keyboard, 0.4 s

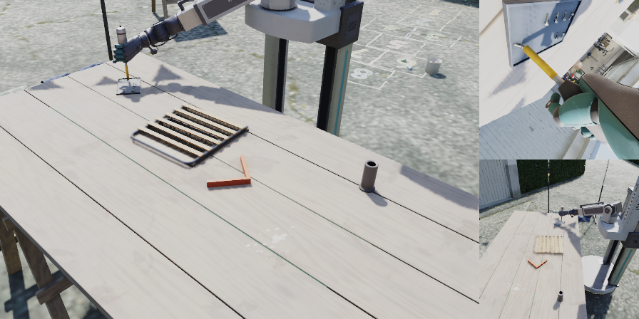R -525 737 1850, -99 14 9, -5 26 -96, 0, tips 36 65 102, 19 31 73, 5 29 74, -8 26 69, -21 27 70. Base. Camera 853, 1 56 83, 100 -1 0

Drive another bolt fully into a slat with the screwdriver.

> a1 f7 w2 e2
